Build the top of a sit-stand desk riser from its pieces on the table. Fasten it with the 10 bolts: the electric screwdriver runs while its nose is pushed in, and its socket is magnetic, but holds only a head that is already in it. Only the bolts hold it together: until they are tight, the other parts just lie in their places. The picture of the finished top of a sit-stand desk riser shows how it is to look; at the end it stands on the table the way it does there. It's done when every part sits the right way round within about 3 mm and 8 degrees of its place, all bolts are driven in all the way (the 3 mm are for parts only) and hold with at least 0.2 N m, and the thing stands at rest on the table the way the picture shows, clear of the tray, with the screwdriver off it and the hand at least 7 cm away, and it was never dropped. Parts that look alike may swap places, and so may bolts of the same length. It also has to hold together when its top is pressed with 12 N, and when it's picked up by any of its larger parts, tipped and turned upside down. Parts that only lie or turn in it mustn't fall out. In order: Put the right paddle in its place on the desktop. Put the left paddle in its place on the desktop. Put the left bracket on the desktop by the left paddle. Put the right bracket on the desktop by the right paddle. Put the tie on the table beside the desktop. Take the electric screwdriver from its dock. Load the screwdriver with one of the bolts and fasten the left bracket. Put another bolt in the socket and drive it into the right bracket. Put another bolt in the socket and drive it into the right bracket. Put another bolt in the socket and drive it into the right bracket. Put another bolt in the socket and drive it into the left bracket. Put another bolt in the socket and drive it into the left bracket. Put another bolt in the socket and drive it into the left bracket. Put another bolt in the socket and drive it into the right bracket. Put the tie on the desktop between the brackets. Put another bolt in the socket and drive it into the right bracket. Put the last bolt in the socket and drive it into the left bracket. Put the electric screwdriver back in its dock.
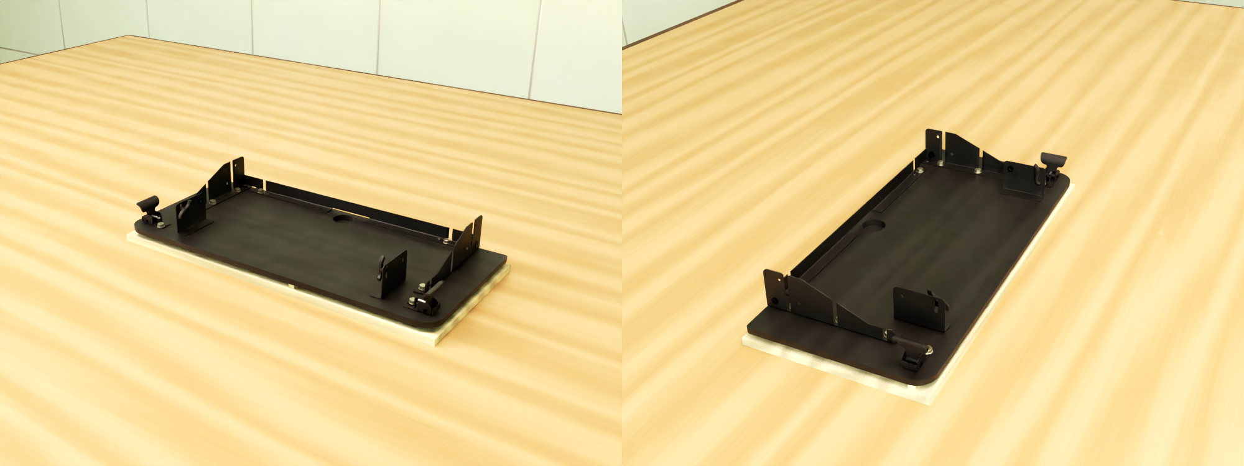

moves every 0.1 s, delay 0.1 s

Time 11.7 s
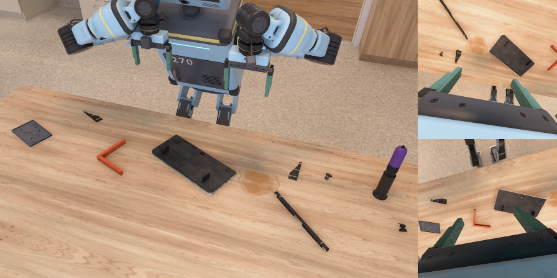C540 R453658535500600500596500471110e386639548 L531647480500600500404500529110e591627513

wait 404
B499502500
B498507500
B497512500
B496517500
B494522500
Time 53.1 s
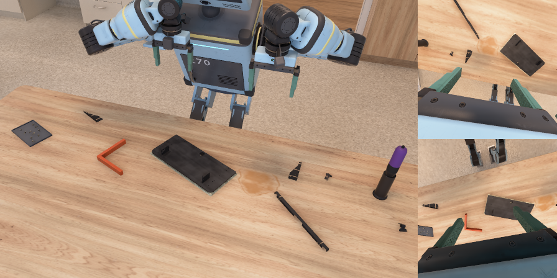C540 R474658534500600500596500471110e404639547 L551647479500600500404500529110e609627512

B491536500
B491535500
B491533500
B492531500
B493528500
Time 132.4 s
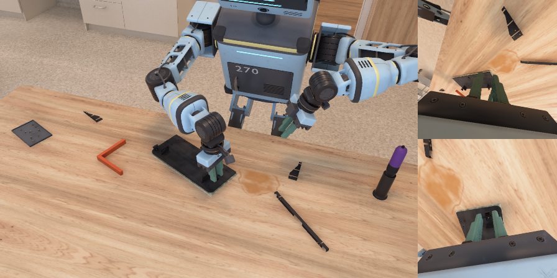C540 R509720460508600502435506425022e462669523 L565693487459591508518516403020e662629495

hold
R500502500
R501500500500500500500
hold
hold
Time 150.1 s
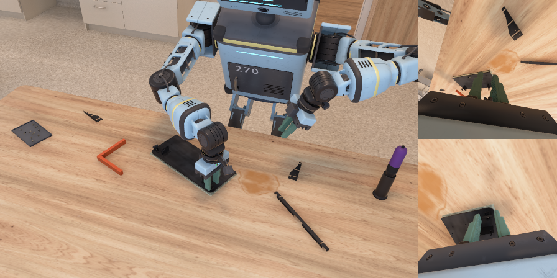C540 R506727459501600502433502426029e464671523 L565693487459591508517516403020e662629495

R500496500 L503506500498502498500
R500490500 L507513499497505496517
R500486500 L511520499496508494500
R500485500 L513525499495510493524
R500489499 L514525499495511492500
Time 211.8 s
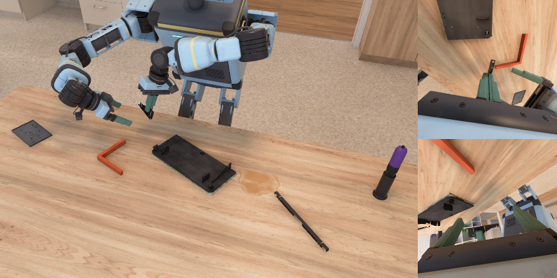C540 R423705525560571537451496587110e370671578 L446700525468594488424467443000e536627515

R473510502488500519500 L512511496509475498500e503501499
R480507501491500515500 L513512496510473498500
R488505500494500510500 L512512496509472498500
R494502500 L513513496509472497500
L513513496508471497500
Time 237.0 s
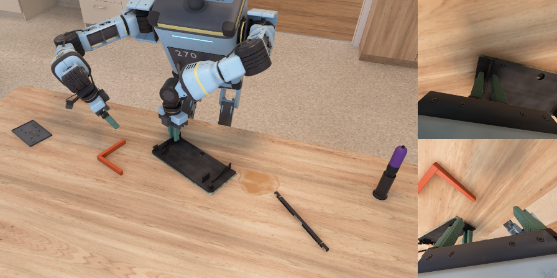C540 R412709526537590523452497588110e363665585 L470727519500600499575499434018e538635512

L511477493500496500500
L522484484500492500500
L532492475500489500500
L537496472500487500500e535495499
L537498472501487500505
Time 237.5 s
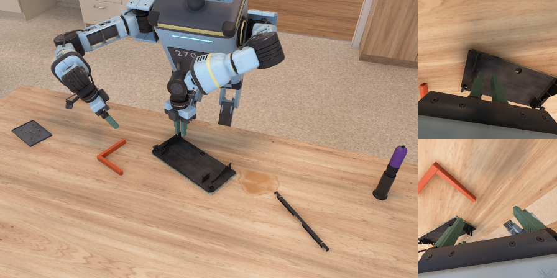C540 R411709526537590523452497588110e363665585 L479717512500600498582499442018e549630512

L536500471500487500500
L537502469500487499500
L536500468500487499500
L536500469500488500500e527501505
L536501469500488500500
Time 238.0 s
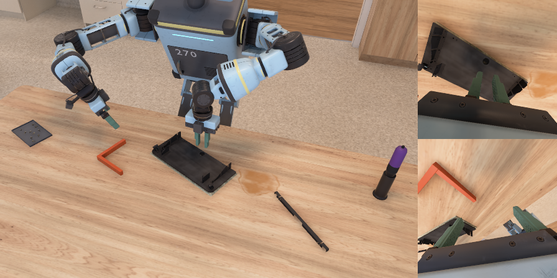C540 R412709526537590523452497588110e363665585 L500717496500600499594499465023e568630513

L536501470500487500500
L536502470500487500500e526515504
L537504471500487499504
L536504472500487499500
L535503472500487500500
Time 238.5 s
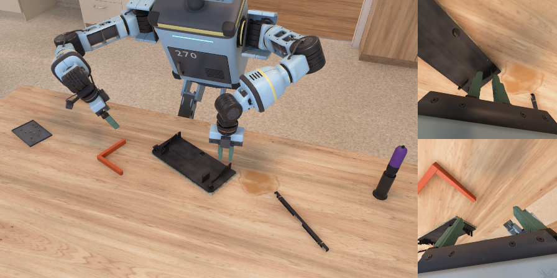C540 R412709526537590523452497588110e363665585 L520718480501600500599499489024e582635516

L536505472500487500500
L538505471500488500500
L537506471500488499500
L536506471499487499500
L535506471499487500503e501506499
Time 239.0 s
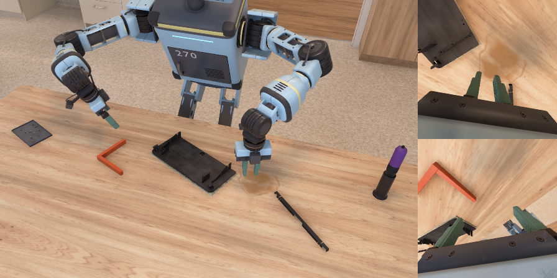C540 R412709526537590523452497588110e363665585 L540721464501600500599499513027e589640518

L536507471500488500500
L535507471500488500496
L535509473500487499500
L534509473499488499500
L530510476499490500500
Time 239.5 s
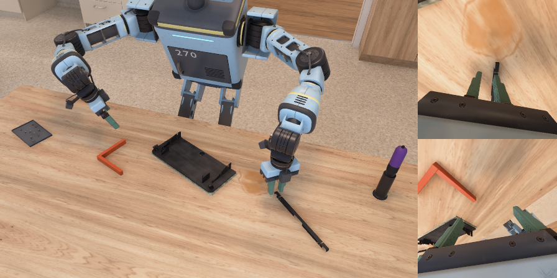C540 R412709526537590523452497588110e363665585 L560725448501600501593499537026e587646516

L523509481499492500500
L513506487500495500500
L506503493
L501501498499499499500
hold
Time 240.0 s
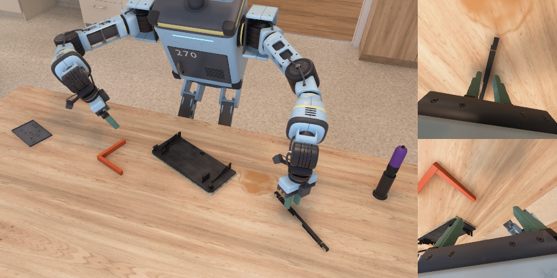C540 R412709526537590523452497588110e363665585 L571729439500600501588499548026e580654513

hold
hold
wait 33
L501503500
L501509499501500500500
L500512499
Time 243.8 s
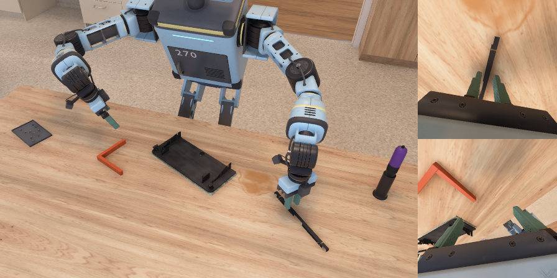C540 R412709526537590523452497588110e363665585 L571729439501600500587499549026e580654513

L499512499
L500509499
L500506500
L500504500
L500503500
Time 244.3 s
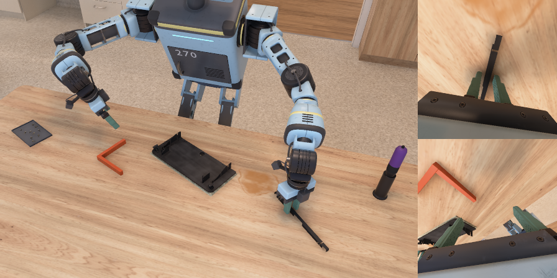C540 R412709526537590523452497588110e363665585 L571734439501600501587498549026e577658513

L500502500
L500501500
L500501500
hold
L500501500500500500488
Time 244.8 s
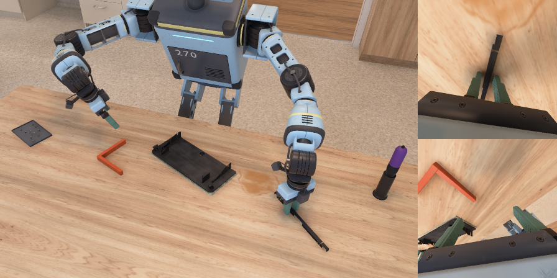C540 R412709526537590523452497588110e363665585 L571736439501600501587498549026e577659513

hold
hold
L501500500
L501500500500500500492
hold
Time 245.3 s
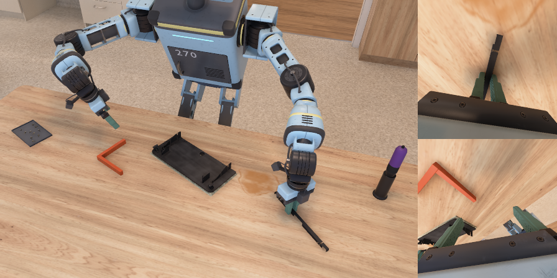C540 R412709526537590523452497588110e363665585 L571736439501600501587498549012e577659513

hold
hold
hold
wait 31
L499495500500501501500
L497486502500503501500
